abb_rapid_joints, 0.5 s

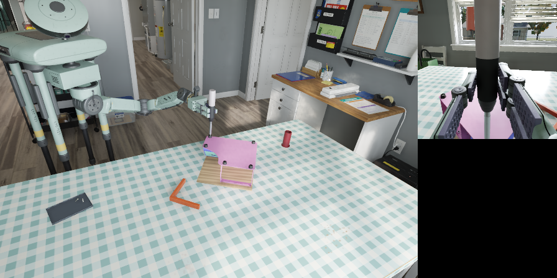R joints -89 66 66 104 73 31 32, 815 249 263, 92 -38 3, -38 -92 0, 30. Torso joints 577. Base. Camera 1407 -671 777, -46 72 -52, 83 56 3
MoveAbsJ [-89.2,65.7,65.5,103.7,73.1,31.4,32.3], vmax, fine, tool0;
g_MoveTo 29.7;
Set_torso [576.8];
Set_base [0.0,0.0,0.0];

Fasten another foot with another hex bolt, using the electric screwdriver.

MoveAbsJ [-89.2,65.3,65.4,103.8,73.0,31.4,32.8], vmax, fine, tool0;
g_MoveTo 0.0;
Set_base [0.2,0.1,0.0];
